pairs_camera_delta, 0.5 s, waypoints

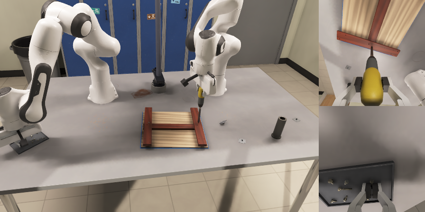R -646 177 1162, -2 84 54, -75 34 -56, 2. L 203 -70 1190, 1 83 56, -32 -53 79, 34. Camera 1576, 2 -84 -55

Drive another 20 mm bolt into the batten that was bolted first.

R: position x=+14 y=-21 z=-13 rotation rx=+1.0 ry=-0.8 rz=-2.4 grip=-2 | L: position x=+0 y=+4 z=+4 rotation rx=-0.1 ry=+0.1 rz=-0.3 grip=-34
